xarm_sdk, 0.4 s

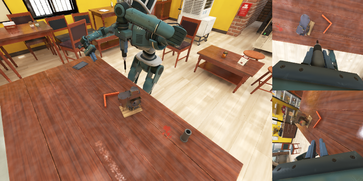R 427 -197 198, 8 83 -56, 57 -49 -66, 14. L 382 196 422, 2 -1 -100, -4 -100 0, 30. Base. Camera 802 780 766, -48 -53 -70, -75 66 1
right.set_servo_cartesian([426.7, -197.2, 198.2, -130.3, -30.6, 18.0])
right.set_gripper_position(105)
left.set_servo_cartesian([382.4, 195.6, 421.9, 179.7, -1.1, -2.5])
left.set_gripper_position(233)
base.move(0.0, 0.0, 0.0)

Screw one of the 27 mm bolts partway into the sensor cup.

right.set_servo_cartesian([458.4, -281.3, 152.9, -140.3, -6.5, -1.7])
left.set_servo_cartesian([385.3, 284.0, 413.3, 179.8, -1.4, -15.0])
left.set_gripper_position(3)
base.move(0.0, -0.2, 0.0)
